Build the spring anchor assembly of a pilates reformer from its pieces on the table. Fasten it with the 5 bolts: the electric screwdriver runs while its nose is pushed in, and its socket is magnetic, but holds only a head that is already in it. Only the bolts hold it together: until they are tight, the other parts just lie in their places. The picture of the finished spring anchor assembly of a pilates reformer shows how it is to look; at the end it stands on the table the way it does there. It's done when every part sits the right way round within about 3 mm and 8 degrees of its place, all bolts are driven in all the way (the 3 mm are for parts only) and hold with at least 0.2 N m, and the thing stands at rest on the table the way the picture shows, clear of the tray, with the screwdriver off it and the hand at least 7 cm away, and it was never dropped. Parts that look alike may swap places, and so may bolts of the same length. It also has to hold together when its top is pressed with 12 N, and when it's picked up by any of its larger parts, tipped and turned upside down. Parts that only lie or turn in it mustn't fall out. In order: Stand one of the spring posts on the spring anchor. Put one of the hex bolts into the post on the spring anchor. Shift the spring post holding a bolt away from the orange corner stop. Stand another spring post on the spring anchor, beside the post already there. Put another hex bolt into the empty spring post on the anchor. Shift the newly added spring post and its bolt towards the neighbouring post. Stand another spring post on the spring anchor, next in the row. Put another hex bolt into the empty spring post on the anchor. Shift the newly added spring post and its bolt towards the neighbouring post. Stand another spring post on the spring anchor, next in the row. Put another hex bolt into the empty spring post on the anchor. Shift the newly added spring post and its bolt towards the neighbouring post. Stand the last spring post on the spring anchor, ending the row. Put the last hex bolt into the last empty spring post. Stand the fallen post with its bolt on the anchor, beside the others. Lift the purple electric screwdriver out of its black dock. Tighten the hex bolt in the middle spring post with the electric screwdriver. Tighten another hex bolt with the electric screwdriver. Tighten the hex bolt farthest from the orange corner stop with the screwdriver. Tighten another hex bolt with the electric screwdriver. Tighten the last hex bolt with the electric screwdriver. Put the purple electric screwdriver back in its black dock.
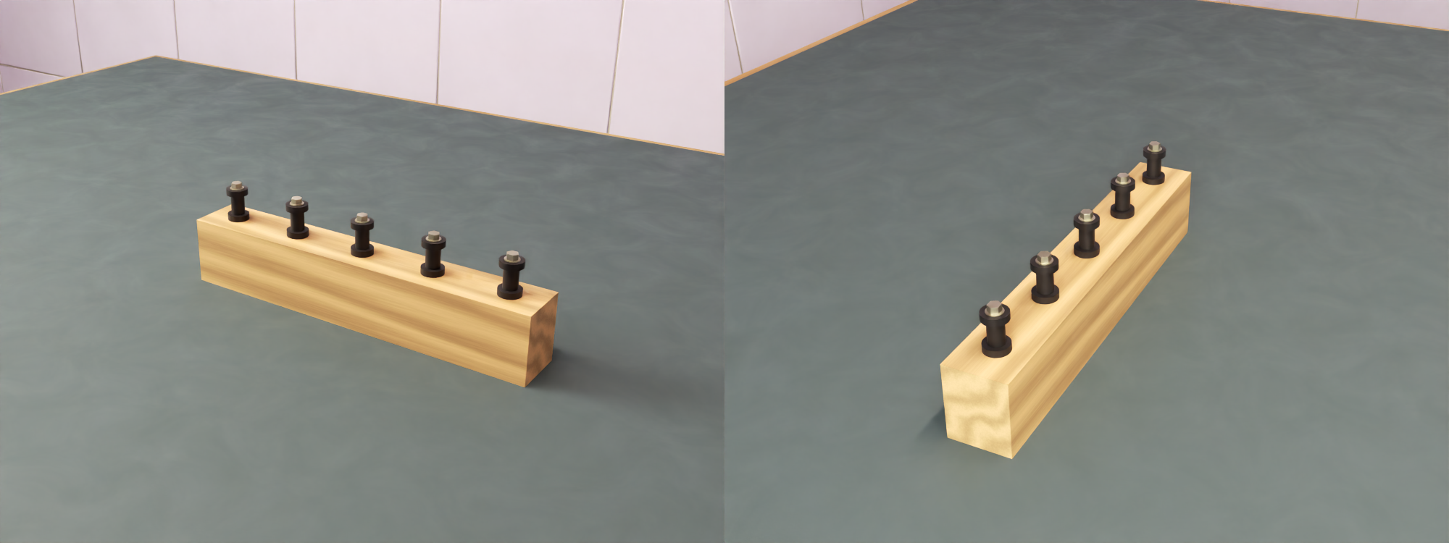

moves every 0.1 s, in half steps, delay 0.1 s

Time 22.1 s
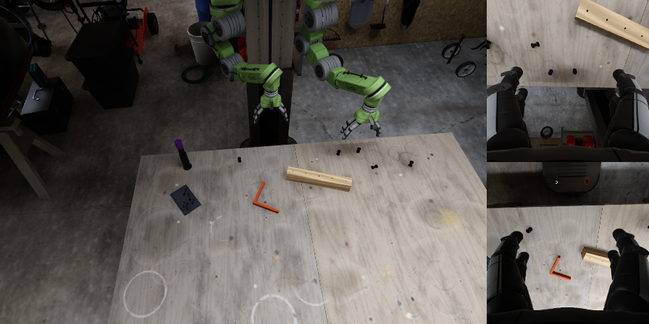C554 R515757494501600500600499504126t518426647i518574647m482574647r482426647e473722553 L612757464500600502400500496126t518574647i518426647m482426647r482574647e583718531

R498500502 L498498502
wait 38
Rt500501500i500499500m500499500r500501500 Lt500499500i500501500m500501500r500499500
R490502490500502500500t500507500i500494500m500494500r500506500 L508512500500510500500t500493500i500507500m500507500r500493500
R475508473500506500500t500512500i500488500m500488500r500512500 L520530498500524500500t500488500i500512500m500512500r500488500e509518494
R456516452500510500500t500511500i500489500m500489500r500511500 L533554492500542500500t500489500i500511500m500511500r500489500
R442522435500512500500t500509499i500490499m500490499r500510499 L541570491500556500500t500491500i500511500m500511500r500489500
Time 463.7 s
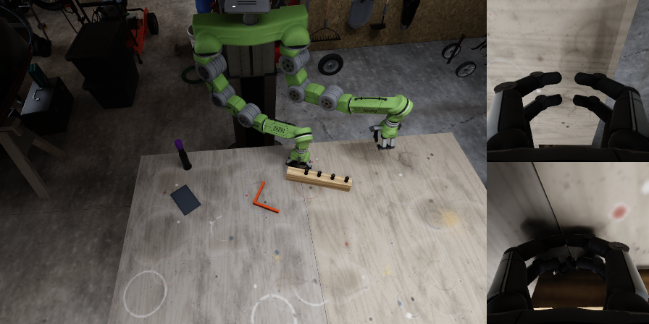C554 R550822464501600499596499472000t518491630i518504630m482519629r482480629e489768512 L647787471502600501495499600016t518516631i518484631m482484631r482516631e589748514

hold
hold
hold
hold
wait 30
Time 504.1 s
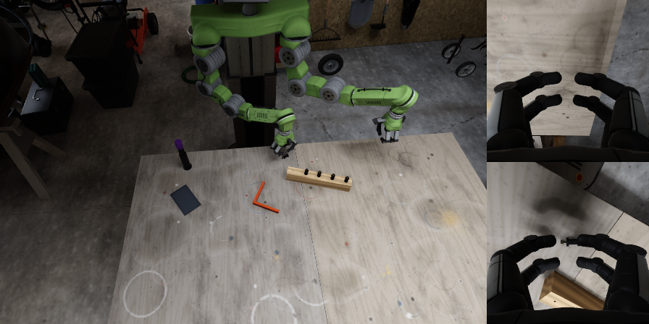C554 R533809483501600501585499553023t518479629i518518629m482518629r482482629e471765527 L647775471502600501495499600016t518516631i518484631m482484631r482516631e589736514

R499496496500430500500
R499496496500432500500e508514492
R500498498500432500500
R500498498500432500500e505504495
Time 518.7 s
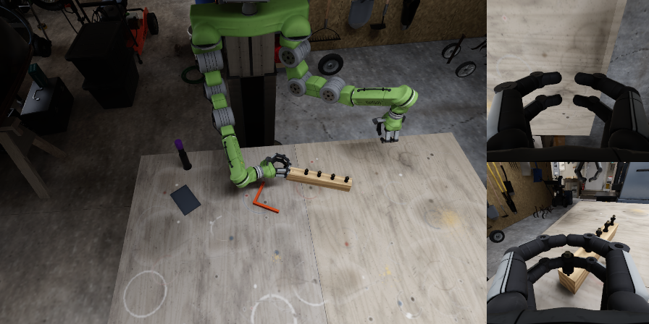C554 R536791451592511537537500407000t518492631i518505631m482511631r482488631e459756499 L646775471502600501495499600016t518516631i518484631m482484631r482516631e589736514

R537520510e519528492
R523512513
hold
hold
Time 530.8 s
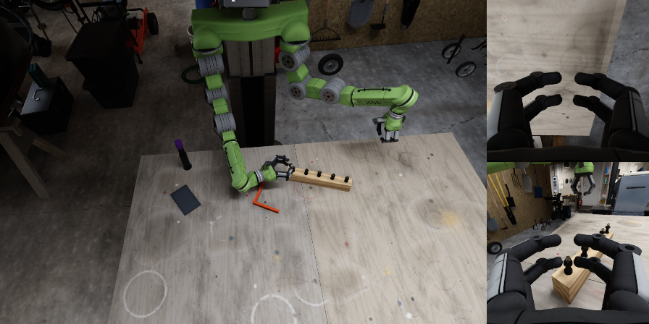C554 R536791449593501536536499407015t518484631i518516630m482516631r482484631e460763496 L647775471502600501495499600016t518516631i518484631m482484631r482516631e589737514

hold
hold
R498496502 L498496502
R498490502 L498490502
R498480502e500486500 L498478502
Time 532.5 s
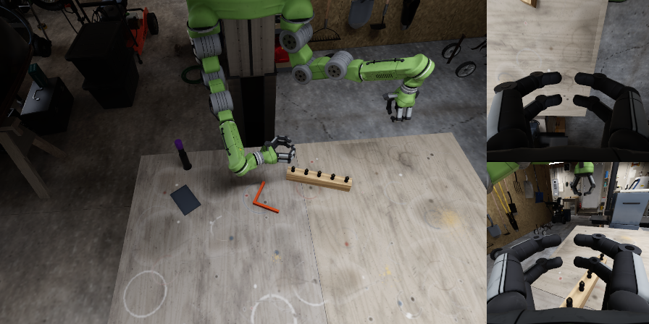C554 R536754449593501535535499407015t518484631i518516630m482516631r482484631e459729497 L647738471502600501495499600016t518516631i518484631m482484631r482516631e589702514

R498434502e501436496 L496432501
R498442502e501442496 L497440503
R497450503e501446496 L497450503
R497460503e501454494 L498460502
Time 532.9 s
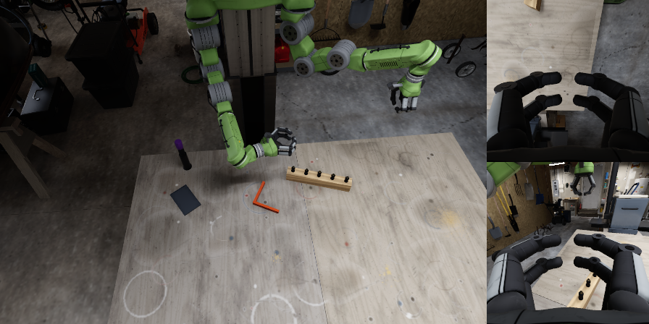C554 R537741449593501536536499407015t518484631i518516630m482516631r482484631e459717497 L647725471502600501495499600016t518516631i518484631m482484631r482516631e589689514

R497470503 L498470502
R498482502e501480496 L497482503
hold
R498494500
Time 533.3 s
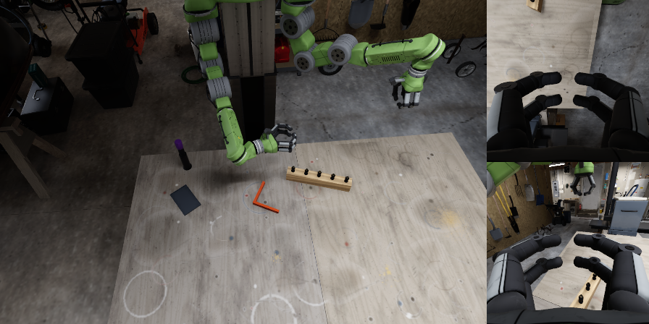C554 R536736449593501536536499407015t518484631i518516630m482516631r482484631e459710497 L647720471502600501495499600016t518516631i518484631m482484631r482516631e589683514

hold
hold
L498496502
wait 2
B499505500
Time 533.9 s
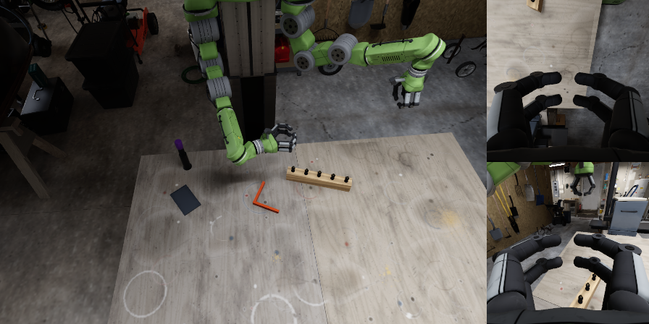C554 R536736449593501536536499407015t518484631i518516630m482516631r482484631e459709497 L647720471502600501495499600016t518516631i518484631m482484631r482516631e589683514

B497512500
R501498504 B495522500
R505498505500500500500 B492530500
B490538500
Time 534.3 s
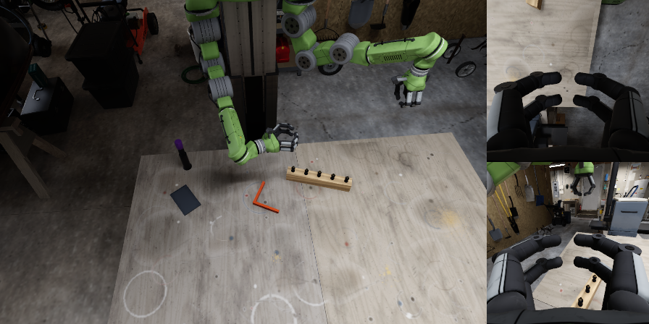C554 R539736450593501536536499407015t518484631i518516630m482516631r482484631e464709498 L650719472502600501495499600016t518516631i518484631m482484631r482516631e594683515

B488545500
B487551500
B486555500
R500498502 B486557500
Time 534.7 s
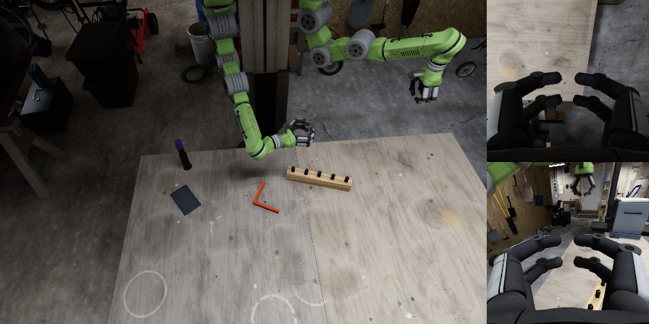C554 R558736455593501536536499407015t518484631i518516630m482516631r482484631e481709503 L668720478502600501495499600016t518516631i518484631m482484631r482516631e611683520

B485559500
B485559500
B485557501
B486554501
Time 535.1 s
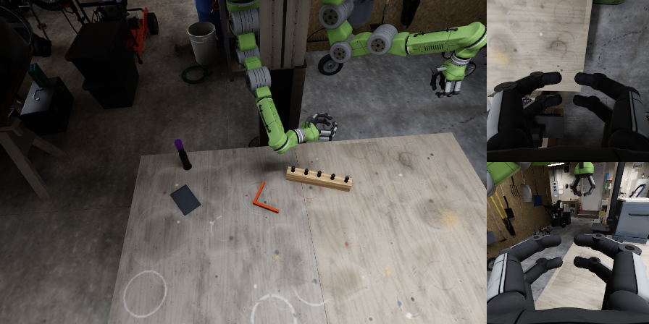C554 R582736462593501536536500407015t518484631i518516630m482516631r482484631e505709510 L692720484502600501495499600016t518516631i518484631m482484631r482516631e635683527

B488550500
B489544500
B491537500
B493529500
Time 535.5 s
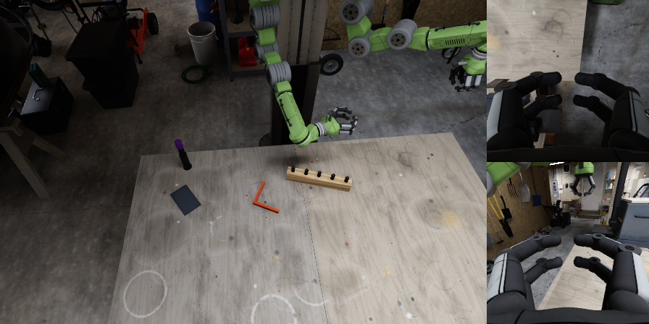C554 R603736468593501536536499407015t518484631i518516630m482516631r482484631e526709515 L714720490501600501495499600016t518516631i518484631m482484631r482516631e655683533

B495520500
B497511500
hold
hold
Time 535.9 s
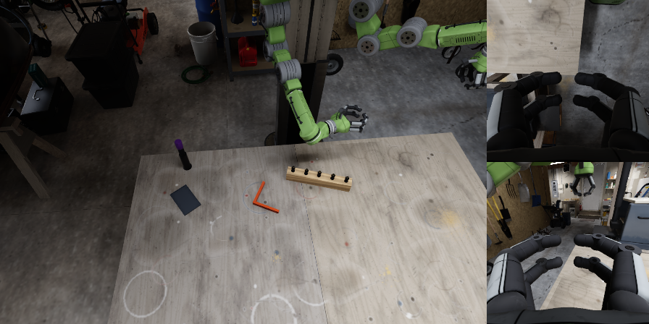C554 R612736471593501536536500407015t518484631i518516630m482516631r482484631e535709518 L723720493501600501495499600016t518516631i518484631m482484631r482516631e664683536

hold
hold
hold
hold
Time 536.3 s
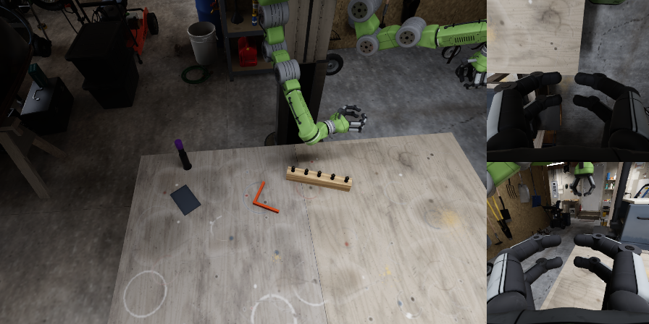C554 R611736470593501536536500407015t518484631i518516630m482516631r482484631e535709518 L721720493502600501495499600016t518516631i518484631m482484631r482516631e665683536

hold
hold
hold
hold
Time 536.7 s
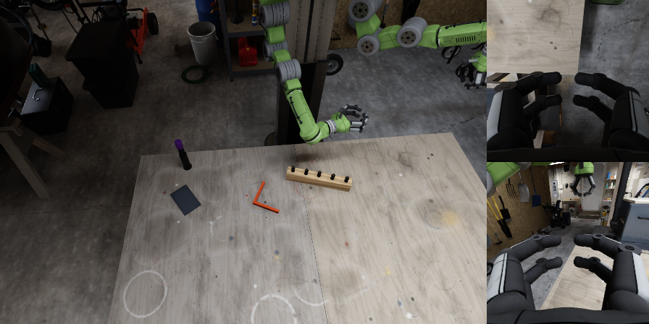C554 R612736471593501536536500407015t518484631i518516630m482516631r482484631e535709518 L722720493501600501495499600016t518516631i518484631m482484631r482516631e665683536

hold
hold
hold
hold
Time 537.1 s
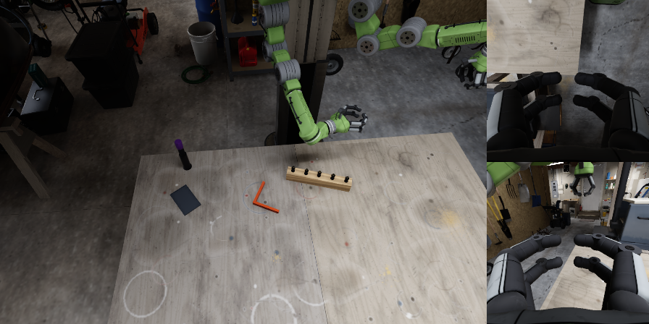C554 R612736470593501536536500407015t518484631i518516630m482516631r482484631e535709518 L722720493502600501495499600016t518516631i518484631m482484631r482516631e665683536

hold
hold
hold
hold
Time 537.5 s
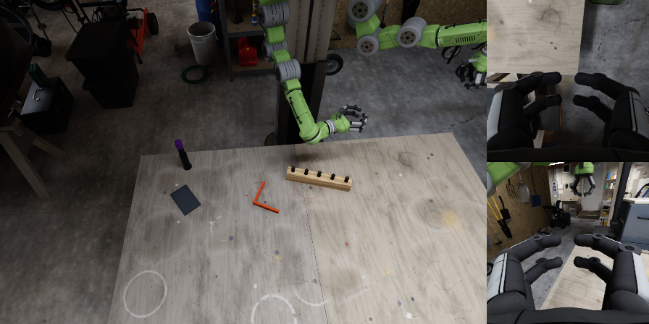C554 R612736471593501536536500407015t518484631i518516630m482516631r482484631e535709518 L722720493502600501495499600016t518516631i518484631m482484631r482516631e665683536

R491500498498500500500 L498498502500494500500
R476502483491502504500e490508494 L496498501500482500500
R455504465484506510500e482516492 L494498499500466500500e501504496
R435504449477510516500e473524490 L493500495500450500500
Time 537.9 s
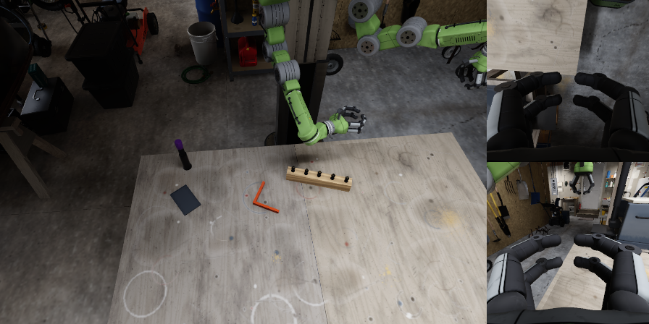C554 R609737468594504535535496406015t518484631i518516630m482516631r482484631e534710518 L722720493501600501486499599016t518516631i518484631m482484631r482516631e665682536

R420504438473512516500e468520487 L492512494500442498500
R412506438471512519500 L493542495500446498500
R409506441474510520500 L494572499498458500500
R408502445474510520500 L497592503498478500500
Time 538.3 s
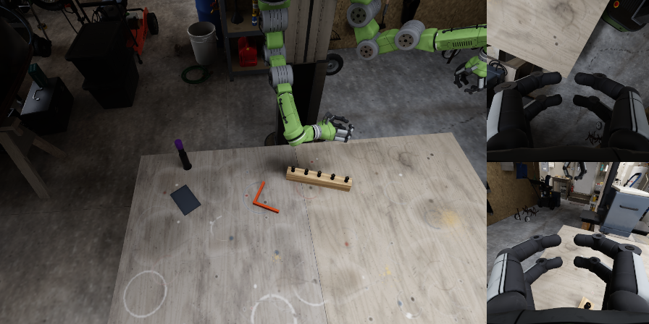C554 R593739455595521525528483406015t518484631i518516630m482516631r482484631e528714515 L720726491502600502451499587016t518516631i518484631m482484631r482516631e664686535

R406506448476510522500 L497602505500492500500
R405506450476510522500 L497604505
R401506453479508523500 L499602504
R398508458481508523500 L498606502
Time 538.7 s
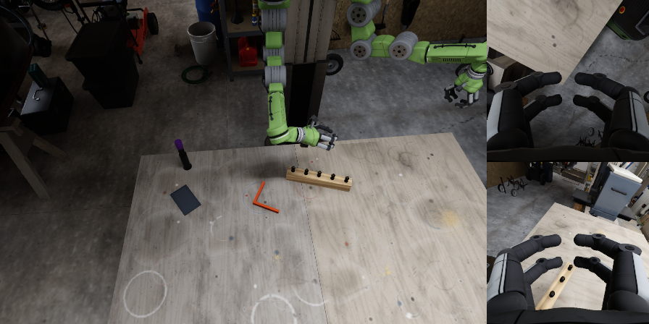C554 R573741443591538514526471408015t518484631i518516630m482516631r482484631e521710511 L720747491501600502445499584016t518516631i518484631m482484631r482516631e663699536

R397508462483508522500 L498606502
R394510469483508522500 L498606502
R395506473484506522500 L498602502
R394504475487506523500 L498598500
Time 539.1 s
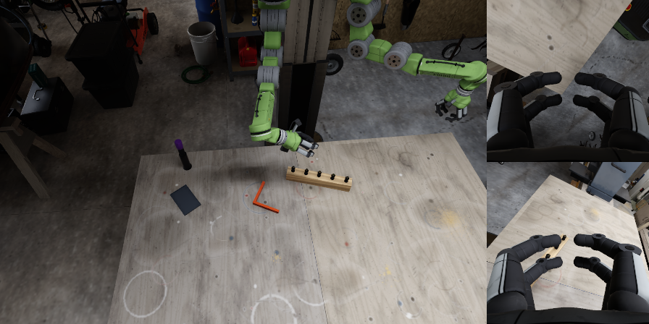C554 R552743435585553503526464410015t518484631i518516630m482516631r482484631e513708509 L720769491501600502445499584016t518516631i518484631m482484631r482516631e662712537

R392504477487506523500 L498588500
R388506484487506523500 L498568500
R387506489489506523500 L498544500
R386506495491506523500 L498518500
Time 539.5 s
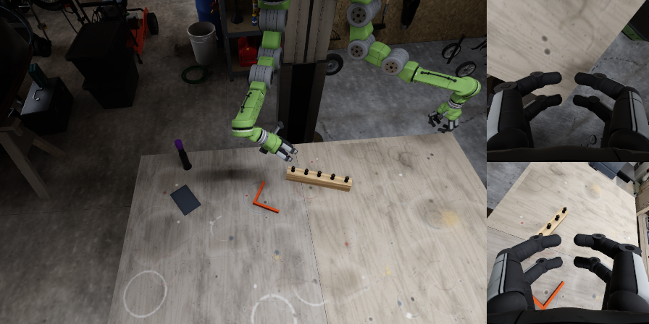C554 R529745430575566495529460413015t518484631i518516630m482516631r482484631e506705507 L720786491501600502445499584016t518516631i518484631m482484631r482516631e661720537

R389506499493504522500
R390504502493504522500
R390502504495504524500 L498498502
R393504508495506524500
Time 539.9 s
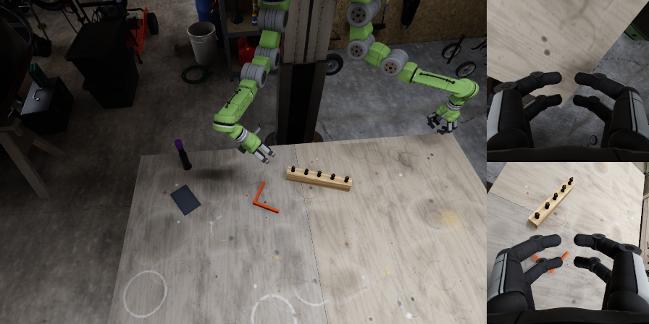C554 R506746429564576489532460414015t518484631i518516630m482516631r482484631e498702506 L720787491501600502445499584016t518516631i518484631m482484631r482516631e661721537

R396504511495504524500
R395506518497504521500
R395508524499504521500
R396508528499504523500
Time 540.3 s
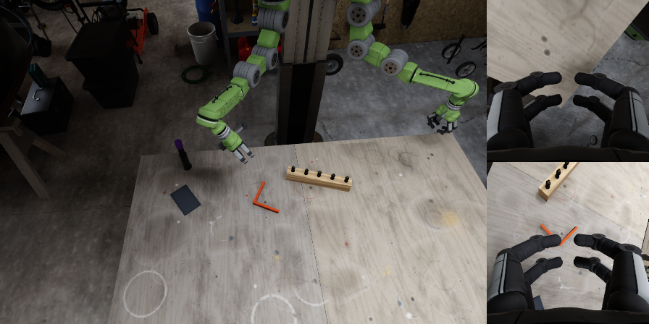C554 R483747431552584485535463414015t518484631i518516630m482516631r482484631e490701507 L720787491501600502445499584016t518516631i518484631m482484631r482516631e661721538

R396506532501504522500
R397504534501504520500
R399506535501504520500
R400508539502504520500
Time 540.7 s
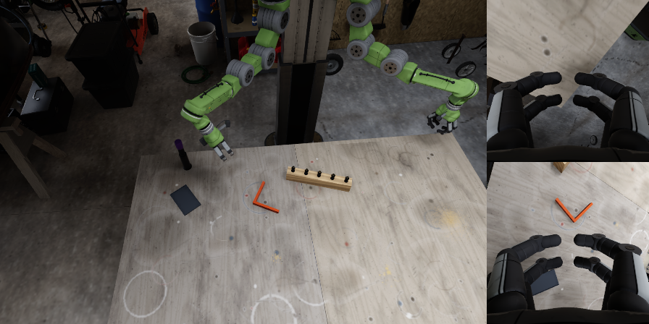C554 R461749437539591484538469413015t518484631i518516630m482516631r482484631e483700509 L720787491501600502445499584016t518516631i518484631m482484631r482516631e661721538

R400508545505504521500
R399506552505504521500
R402506555504504520500
R406506554506504519500
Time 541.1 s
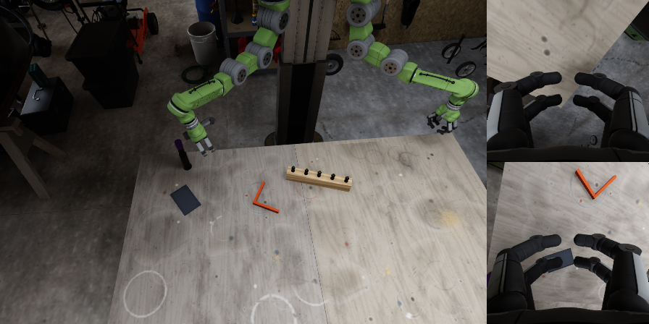C554 R440751446526596486539477411015t518484631i518516630m482516631r482484631e476700512 L720787491501600502445499584016t518516631i518484631m482484631r482516631e661721537

R410506555508504519500
R413504561508504519500
R415504569508504519500
R416504572508504517500
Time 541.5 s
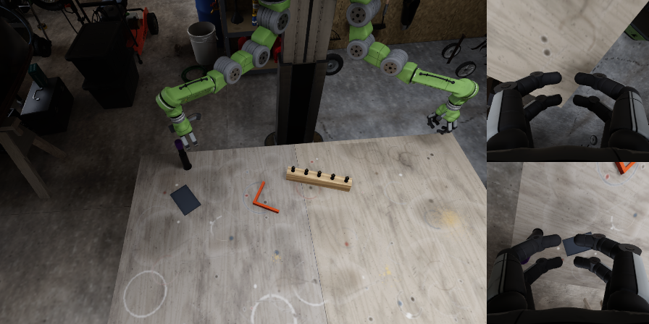C554 R421752458513599491539486409015t518484631i518516630m482516631r482484631e470700515 L720787491501600502445499584016t518516631i518484631m482484631r482516631e661721537

R419506570510504516500
R424508562509502514500
R438514551509502512500
R459522534504502509500
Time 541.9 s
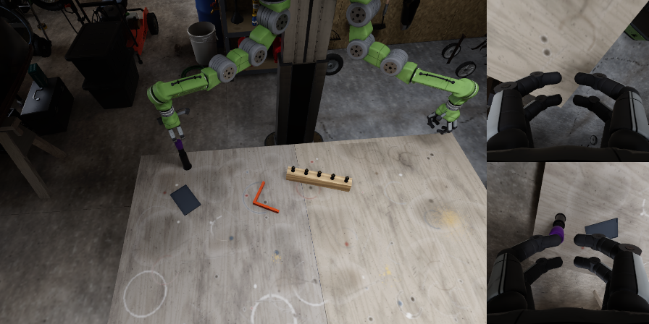C554 R404754472504600497538496408015t518484631i518516630m482516631r482484631e464701520 L720787491501600502445499584016t518516631i518484631m482484631r482516631e661721537

R479524517
R494514508501500504500
R500502502
hold
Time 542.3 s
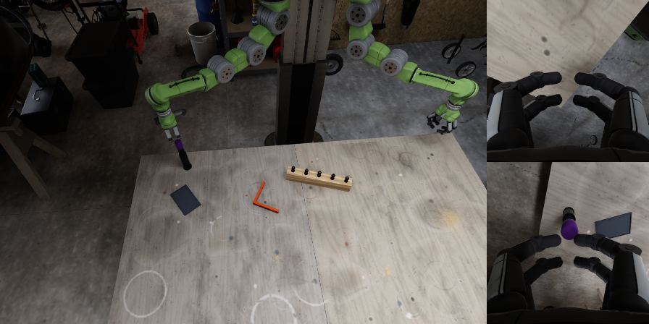C554 R399758475500600499538499407015t518484631i518516630m482516631r482484631e462702521 L720787491501600502445499584016t518516631i518484631m482484631r482516631e661721537

hold
hold
Rt500499501i500501501m500501501r500499501
Rt500489509i500511509m500511509r500489509
Rt500471516i500531517m500531517r500469517
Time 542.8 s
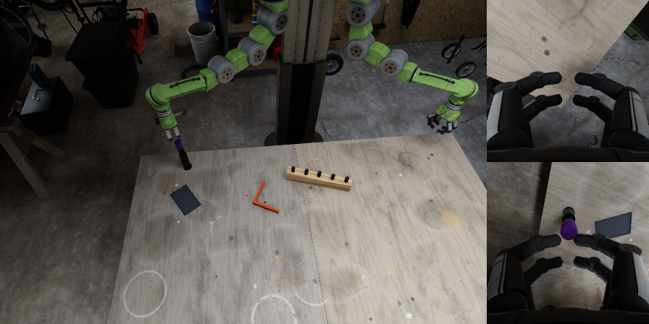C554 R400758475500600499538499407017t518483632i518516631m482516631r482483631e462703521 L720787491501600502445499584016t518516631i518484631m482484631r482516631e661721537

Rt500457515i500548515m500548515r500452515
Rt500457507i500545507m500545507r500455507
Rt500471500i500530499m500530499r500470499
Rt500485498
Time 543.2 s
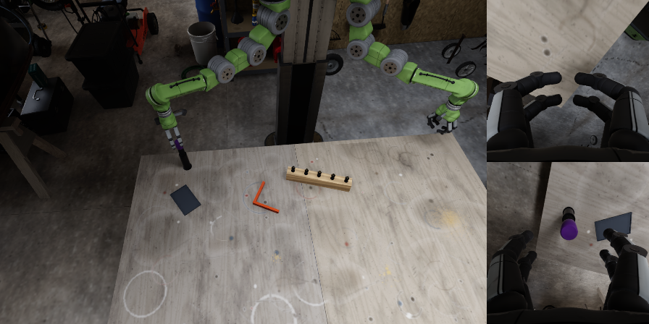C554 R400758475500600499538499407114t518436649i518566648m482566649r482434649e462703521 L720787491501600502445499584016t518516631i518484631m482484631r482516631e661721537

hold
hold
hold
hold
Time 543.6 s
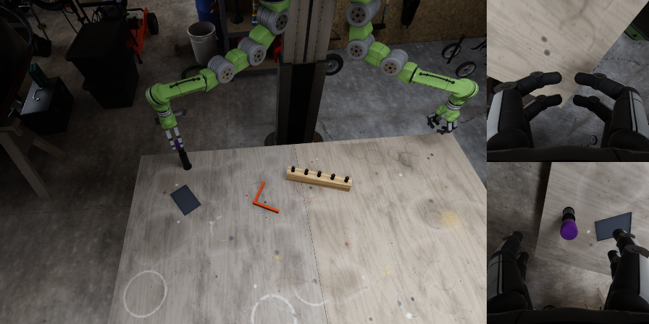C554 R400758475500600499538499407126t518426647i518574647m482574647r482426647e462703521 L720787491501600502445499584016t518516631i518484631m482484631r482516631e661721537

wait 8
R503502503t500503500i500496500m500497500r500503500
R507522503t500509500i500491500m500491500r500509500
R511542504t500511499i500488500m500488500r500512500
R513560503t500510500i500489500m500489500r500511500
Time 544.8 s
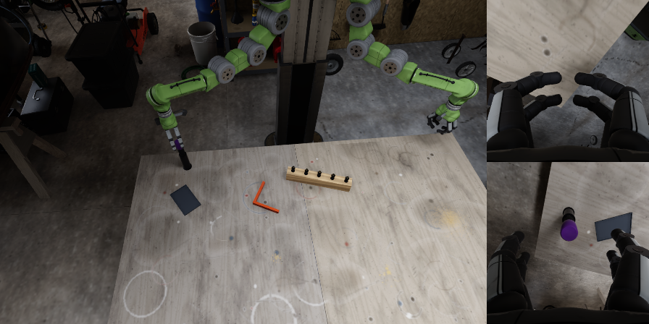C554 R400759475500600499538499407123t518430647i518569647m482570647r482430647e463704521 L720787491501600502445499584016t518516631i518484631m482484631r482516631e661721537

R509564502t500507500i500489500m500489500r500511500
R504554501t500506500i500489500m500489500r500511500
R502536502t500505500i500489500m500489500r500511500
R502516502t500506500i500489500m500489500r500511500
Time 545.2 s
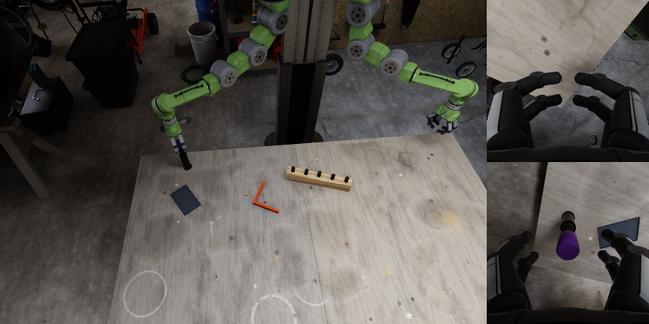C554 R402772475500600499538499407097t518442647i518555647m482555647r482445647e464709522 L720787491501600502445499584016t518516631i518484631m482484631r482516631e661721537

Rt500507500i500488500m500489500r500511500 L500500502
R500498502t500508500i500488500m500489500r500511500
Rt500509500i500489500m500489500r500511500
Rt500509500i500495500m500495500r500505500
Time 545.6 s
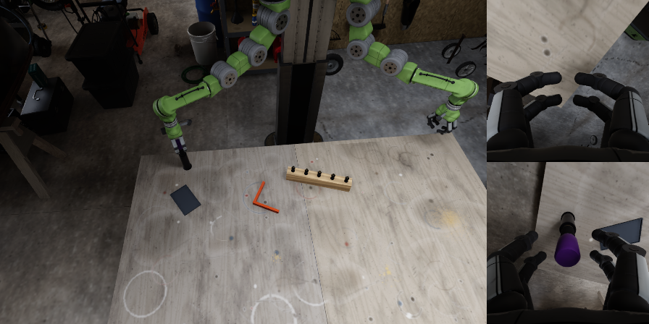C554 R402774475500600499538499407075t518450647i518541647m482542647r482458647e465710522 L720787491501600502445499584016t518516631i518484631m482484631r482516631e661721537

Rt500509500i500493500m500494500r500506500
Rt500509500i500490500m500490500r500510500
Rt500512500i500488500m500488500r500512500
Rt500512500i500487500m500487500r500513500
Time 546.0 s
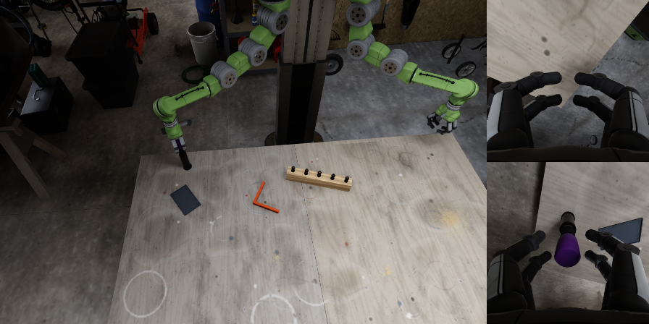C554 R402774475500600499538499407054t518461647i518532647m482533647r482466647e464710522 L720787491501600502445499584016t518516631i518484631m482484631r482516631e661721537

Rt500513500i500487500m500487500r500513500
Rt500513500i500487500m500487500r500513500
Rt500514499i500494499m500494499r500506499
Rt500507499i500495499m500494499r500507499
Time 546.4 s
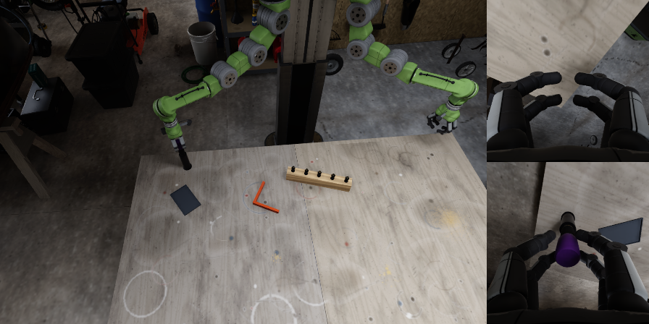C554 R402774475500600499538499407023t518477647i518517647m482518647r482482647e465710522 L720787491501600502445499584016t518516631i518484631m482484631r482516631e661721537

Rt500506499i500499499m500498499r500502499
Rt500504499i500493498m500493498r500508498
Rt500510496i500483493m500483493r500517493
Rt500516492i500474487m500474487r500526487
Rt500517492i500474487m500474487r500526487
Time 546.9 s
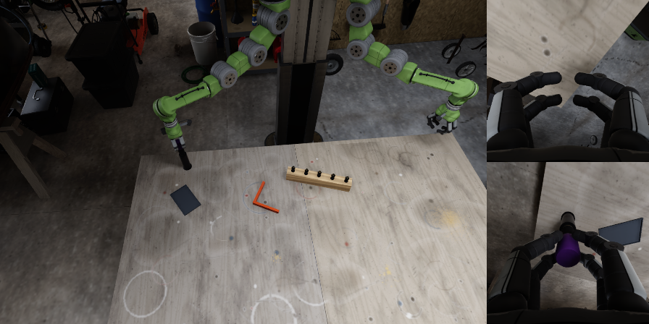C554 R402774475500600499538499407011t519486646i518513646m482514646r482485647e465710522 L720787491501600502445499584016t518516631i518484631m482484631r482516631e661721537

Rm500477488
Rt499515493i500477488
hold
hold
